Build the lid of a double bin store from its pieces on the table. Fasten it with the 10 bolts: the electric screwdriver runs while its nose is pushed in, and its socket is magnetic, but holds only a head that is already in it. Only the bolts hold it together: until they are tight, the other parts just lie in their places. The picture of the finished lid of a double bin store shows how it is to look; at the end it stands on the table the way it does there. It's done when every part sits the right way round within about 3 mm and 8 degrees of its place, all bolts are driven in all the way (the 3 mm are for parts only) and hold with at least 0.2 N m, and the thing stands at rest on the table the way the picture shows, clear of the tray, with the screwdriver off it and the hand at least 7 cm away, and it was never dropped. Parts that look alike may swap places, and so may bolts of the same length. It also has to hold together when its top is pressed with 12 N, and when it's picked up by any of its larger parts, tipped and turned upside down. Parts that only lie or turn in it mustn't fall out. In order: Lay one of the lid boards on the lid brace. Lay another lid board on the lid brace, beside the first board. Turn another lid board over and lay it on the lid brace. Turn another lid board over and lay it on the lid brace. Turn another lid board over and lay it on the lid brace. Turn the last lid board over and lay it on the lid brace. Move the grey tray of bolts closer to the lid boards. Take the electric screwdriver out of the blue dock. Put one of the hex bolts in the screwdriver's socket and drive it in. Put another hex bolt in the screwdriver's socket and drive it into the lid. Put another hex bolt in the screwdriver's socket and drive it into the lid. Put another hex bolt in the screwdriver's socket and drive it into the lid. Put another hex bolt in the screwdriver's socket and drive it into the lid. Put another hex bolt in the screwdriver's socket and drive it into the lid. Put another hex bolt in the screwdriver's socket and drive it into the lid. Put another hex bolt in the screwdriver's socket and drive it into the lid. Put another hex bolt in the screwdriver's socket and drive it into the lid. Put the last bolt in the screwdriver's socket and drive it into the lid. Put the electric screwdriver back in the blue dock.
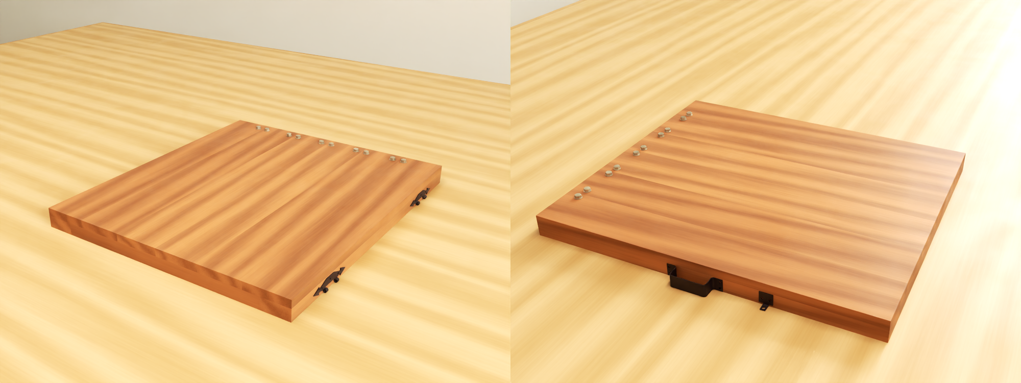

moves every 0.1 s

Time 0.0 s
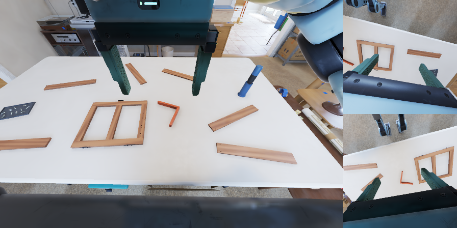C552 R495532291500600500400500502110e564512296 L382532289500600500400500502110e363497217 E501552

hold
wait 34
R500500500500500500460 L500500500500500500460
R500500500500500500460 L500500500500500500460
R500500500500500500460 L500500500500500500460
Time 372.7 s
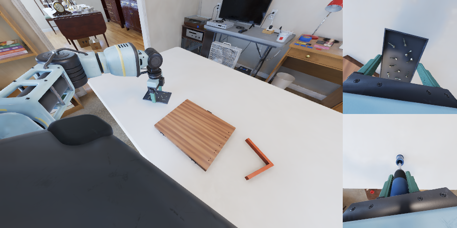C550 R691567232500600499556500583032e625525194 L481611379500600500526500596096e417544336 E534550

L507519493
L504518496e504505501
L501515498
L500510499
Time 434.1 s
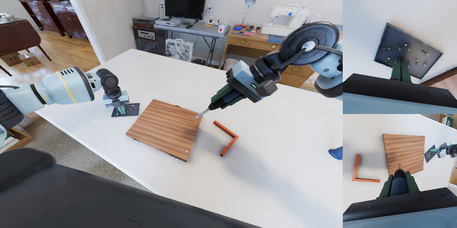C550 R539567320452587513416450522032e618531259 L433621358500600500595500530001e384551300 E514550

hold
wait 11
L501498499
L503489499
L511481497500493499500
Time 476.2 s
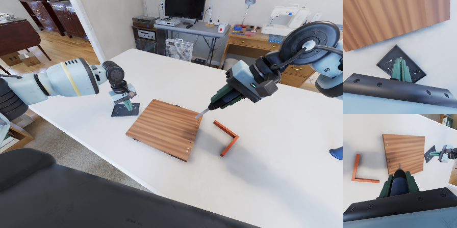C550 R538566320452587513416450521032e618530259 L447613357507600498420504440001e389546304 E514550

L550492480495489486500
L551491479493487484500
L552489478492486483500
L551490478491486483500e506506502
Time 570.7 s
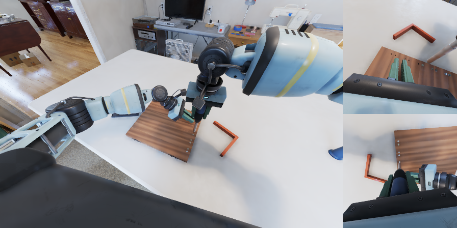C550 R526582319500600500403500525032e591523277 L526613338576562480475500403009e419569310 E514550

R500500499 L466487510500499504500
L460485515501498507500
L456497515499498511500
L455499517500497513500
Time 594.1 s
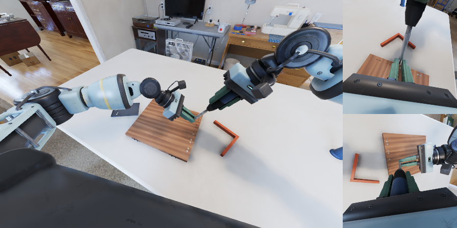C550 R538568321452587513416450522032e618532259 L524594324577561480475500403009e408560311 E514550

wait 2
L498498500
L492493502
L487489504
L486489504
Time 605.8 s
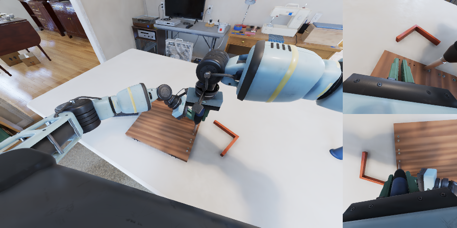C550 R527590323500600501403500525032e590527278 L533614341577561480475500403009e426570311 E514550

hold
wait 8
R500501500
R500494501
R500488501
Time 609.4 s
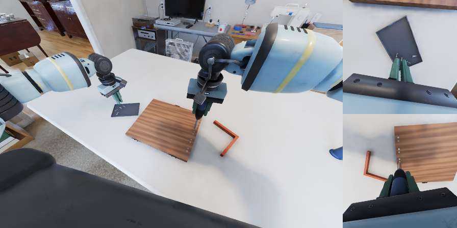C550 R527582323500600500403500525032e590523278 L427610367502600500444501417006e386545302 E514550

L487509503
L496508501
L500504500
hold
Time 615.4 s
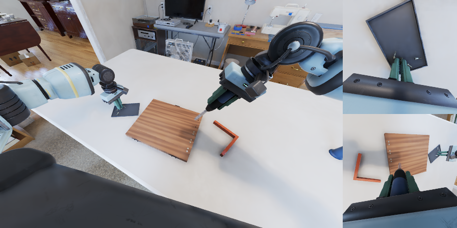C550 R537568321456589512414454522032e615529262 L425621367500600500450500413002e387550302 E514550

R508493499502500507500
R504496500
R501499500500500501500
hold
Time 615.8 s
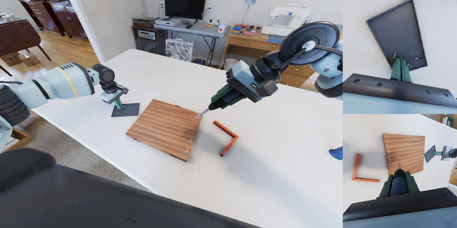C550 R539566320452587513416450521032e618531259 L425621367500600500450500413001e387550302 E514550

hold
R500499500
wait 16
L500496500
L501488499
L511482495500500498500
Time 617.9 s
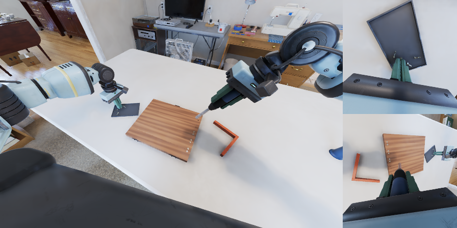C550 R539566320452587513416450521032e618531259 L425619367500600500450500413001e387549302 E514550

L526481489499499496500e499491501
L537484485498498493500
L542488483497497491500
L545492481497496489500
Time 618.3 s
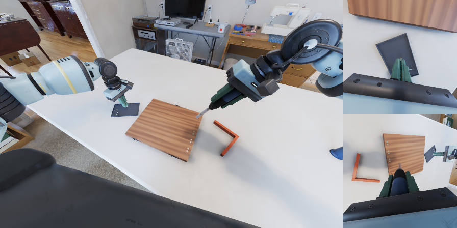C550 R538566320452587513416450521032e618531259 L440611361509600498453502412001e387546302 E514550

L546494479496496488500
L547493479495496487500e504502502
L547492479495496486500
L547493479495496485500
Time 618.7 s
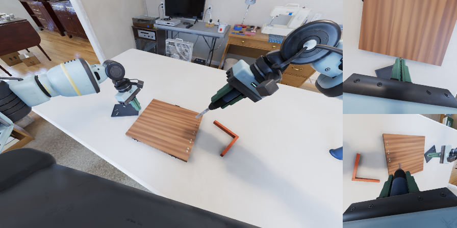C550 R539566320452587513416450521032e618531259 L461608352528596492459505409001e389548303 E514550

L547494479495496485500
L547493480495496485500e506508503
L547493479494496485500
L547491480494496485500
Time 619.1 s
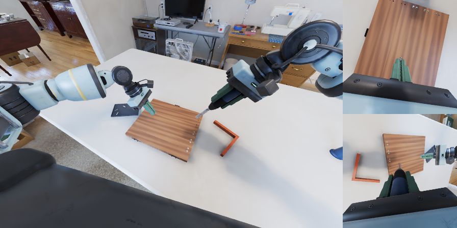C550 R539566320452587513416450522032e618531259 L481605342549586487466505406001e392552304 E514550

L547490481494497485500
L547491481494497486500e514510505
L548492480494497487500
L547492480495497488500
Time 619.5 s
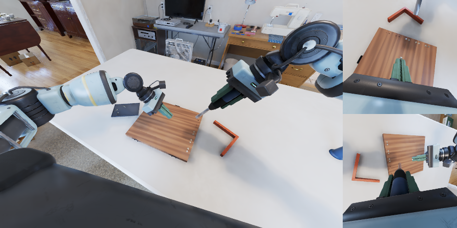C550 R539566320452587513416450521032e618531259 L503602334567572482472503404001e398558307 E514550

L545492480495498490500
L540490482496498492500e519506507
L533489486497499494500
L523489490499499496500
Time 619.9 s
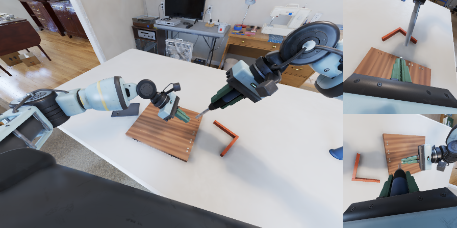C550 R539566320452587513416450521032e618531259 L520597326576562480474500403001e406561309 E514550

L514489495
L506492498
L502496499
hold
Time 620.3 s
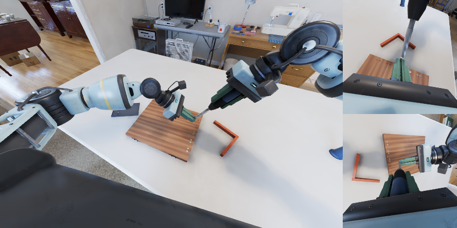C550 R539566320452587513416450521032e618531259 L524594324577561480475500403001e409560310 E514550

hold
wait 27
R501500500
R501501500
R500502501
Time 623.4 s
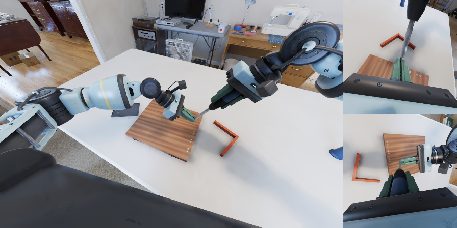C550 R539567320452587513416450521032e618531258 L524594324577561480475500403001e409560310 E514550

R498503501
hold
R499501500
R500500501
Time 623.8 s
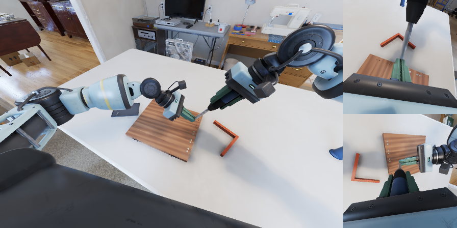C550 R538567321452587513416450522032e618532259 L524594324577561480475500403001e409560310 E514550

R500500502
R500501501
R500501499 L500499499
R500501498
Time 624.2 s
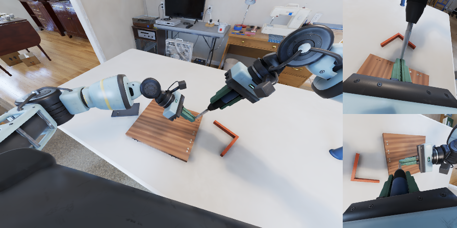C550 R538568321452587512416450521032e618532259 L524594324577561480475500403001e409560310 E514550

R499501498
R497502500
R497502501
R497504502
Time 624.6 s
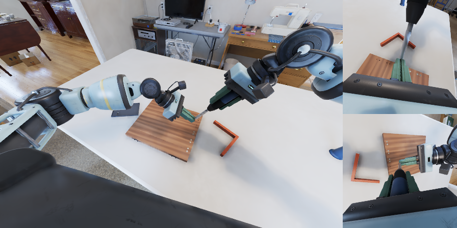C550 R538568321452587513416450522032e618532259 L524595324576562480475500403001e408560310 E514550

R496505501
hold
R497503500
R498503500
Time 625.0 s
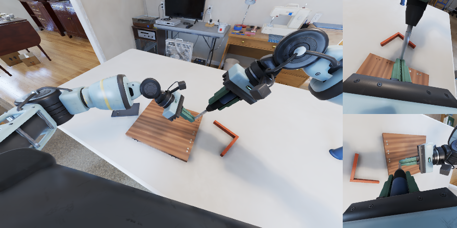C550 R537569321452587513416450521032e617532260 L523595324576562480475500403001e408560310 E514550

hold
hold
hold
R500500500
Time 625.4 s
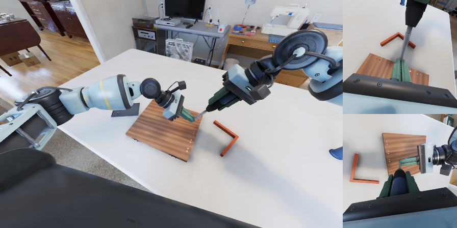C550 R537569321452587513416450521032e617532260 L524595324576562480475500403001e408560310 E514550

R501498500
R501497500
R501497500
hold
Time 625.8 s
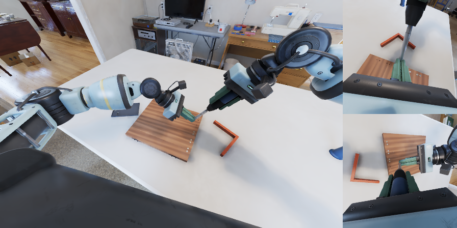C550 R538568321452587513416450522032e618532259 L524594324577561480475500403001e408560310 E514550

hold
hold
hold
hold
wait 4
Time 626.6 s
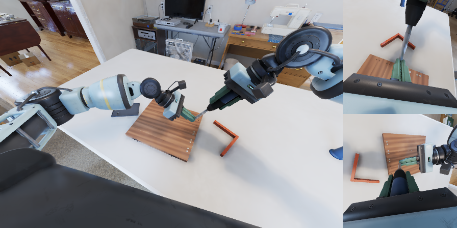C550 R538568321452587513416450522032e618532259 L524594324577561480475500403001e408560310 E514550

hold
hold
hold
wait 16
L500501500500500500515
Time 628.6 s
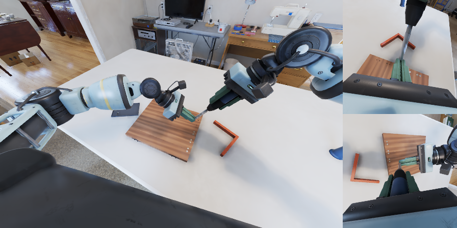C550 R538568321452587513416450521032e618532259 L524594324577561480475500403001e408560310 E514550

L500501500500500500508
L500500500
hold
hold
hold
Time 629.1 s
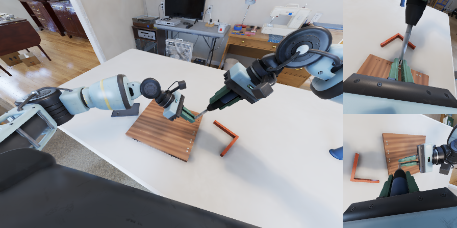C550 R538568321452587513416450521032e618532259 L524594324577561480475500403009e408560310 E514550

L496497501
L489492503
L486488504
L487489503
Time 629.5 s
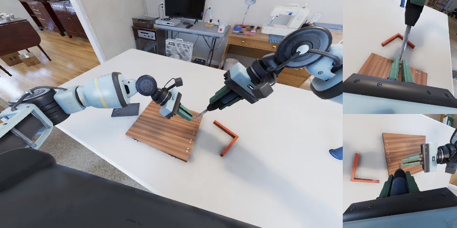C550 R538568321452587513416450521032e618532259 L520591325577561480475500403009e405559310 E514550

R499500502499500499500 L488497500
R498502505499500496500 L487507496
R496506509498500491500 L485519491
R493512512496500485500e473485522 L483530487e483509490
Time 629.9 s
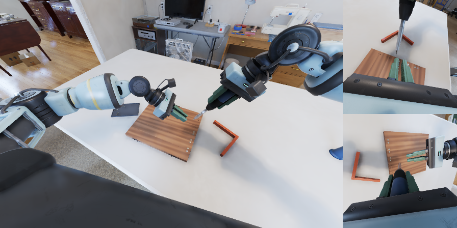C550 R537569323458590511413456522032e614530263 L514594324577561481475500403009e400560307 E514550

R491516513495500480500 L490534485
R491516513495500478500 L504532487
R492516513495500480500 L513524490
R492517513496501482500 L513516494500500501500
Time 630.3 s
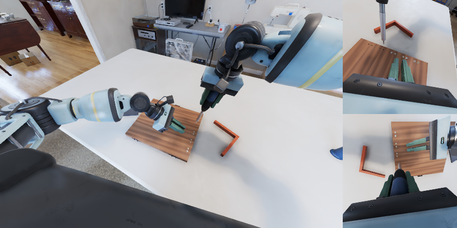C550 R533576329487599503404487525032e597524274 L515606318577561480475500403009e399565305 E514550

R493515510498500487500 L508508498500500501500
R496513505499500494500 L504503499
R499510502 L501501499
R500504500500500500500
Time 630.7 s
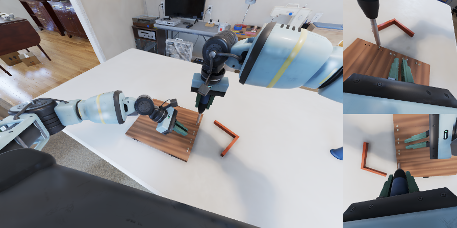C550 R531582332500600500403500525032e588525279 L517609317576561480475500403009e401566306 E514550

hold
hold
hold
hold
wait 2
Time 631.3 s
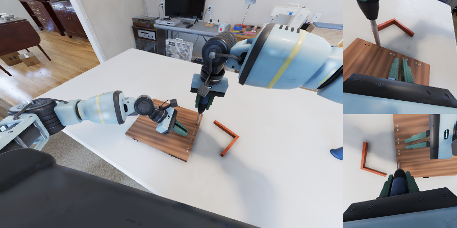C550 R531583331500600500403500525032e588525279 L517609317576561480475500403009e401566306 E514550

hold
hold
hold
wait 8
R499500500
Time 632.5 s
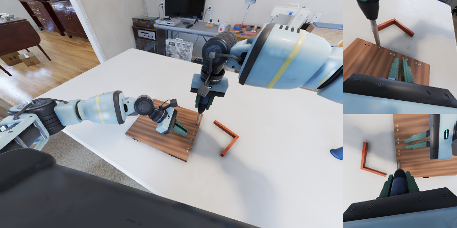C550 R531583331500600500403500525032e588525279 L517609317576561480475500403009e401566306 E514550

R498502497
R498505494
R499506495
R499504498
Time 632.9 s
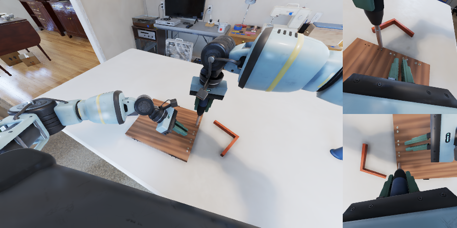C550 R530585330500600500403500525032e588526279 L517609317576561480475500403009e401566306 E514550

R499502500
R499501500
hold
R499501500
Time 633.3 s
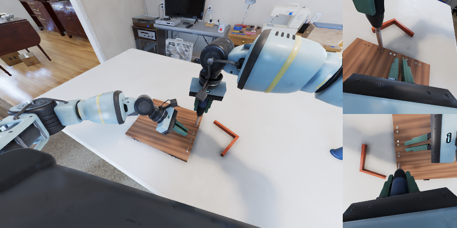C550 R530585330500600500403500525032e588526279 L517609317576561480475500403009e401566306 E514550

R501501500
R502501500
R501501501
R499501502
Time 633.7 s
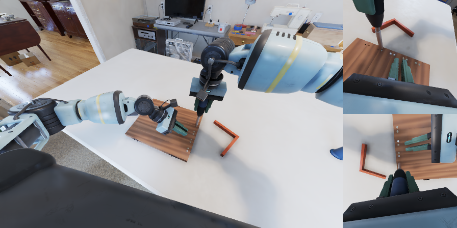C550 R530585330499600500403499525032e588526279 L517609317576561480475500403009e401566306 E514550

R499501500
R500501498
R502501499
R503501502
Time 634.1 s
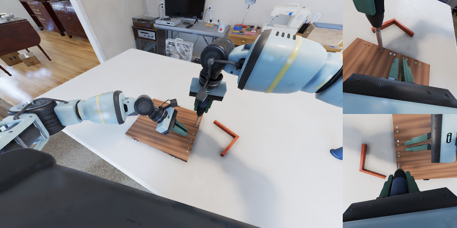C550 R530585330500600501403499525032e589526279 L517609317576561480475500403009e401566306 E514550

R500501502
R497500500
R498499499
R500499498
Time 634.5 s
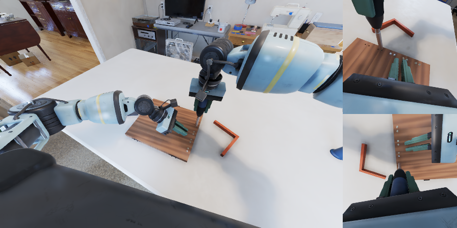C550 R530586330500600500403500525032e588526279 L517609317576561480475500403009e401566306 E514550

R501500499
hold
R500500501
hold
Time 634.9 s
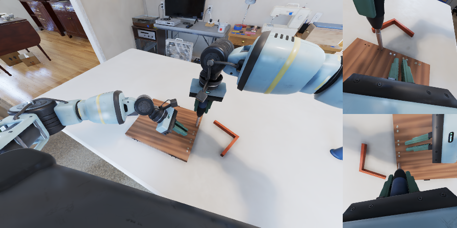C550 R531586330500600500403500525032e588527279 L517609317576561480475500403009e401566306 E514550

hold
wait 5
R499501499 L500503500
R499504499 L500509500
R499506499 L500512500
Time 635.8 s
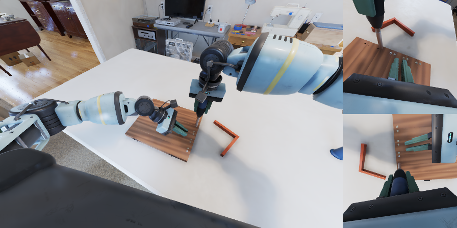C550 R530587330500600500403500525032e588527279 L517611317576561480475500403009e402567305 E514550

R499505500 L500510500
R499505500 L500508499
R499507500 L499506499
R499507500 L499504500
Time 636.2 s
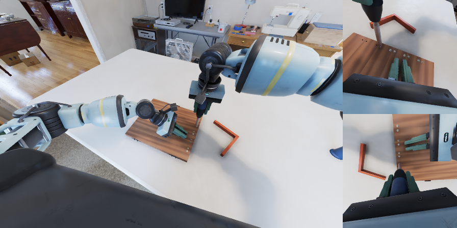C550 R530588330501600500403500525032e588528279 L517614317576561480475500403009e402569305 E514550

hold
hold
hold
R499506500
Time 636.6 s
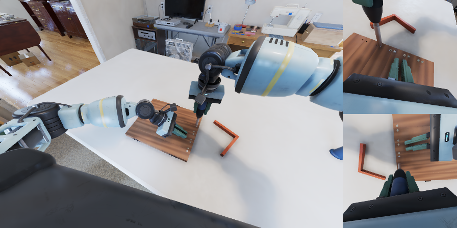C550 R530589330501600501403501525032e588528279 L517614317577561480475500403009e402569305 E514550

hold
R500506500
hold
hold
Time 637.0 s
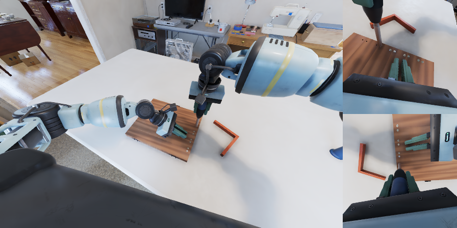C550 R531589330500600501403500525032e588528279 L517614317577561480475500403009e402569305 E514550

hold
hold
R500506500
hold
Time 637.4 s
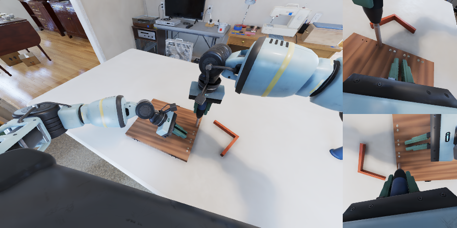C550 R531589330500600501403500525032e588528279 L517614317577561480475500403009e402569305 E514550

hold
hold
R500506501
hold
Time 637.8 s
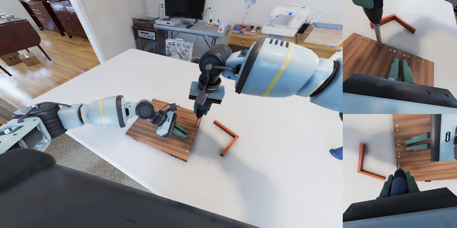C550 R531589330500600500403500525032e588528279 L517614317577561480475500403009e402569305 E514550

hold
R500506500
hold
hold
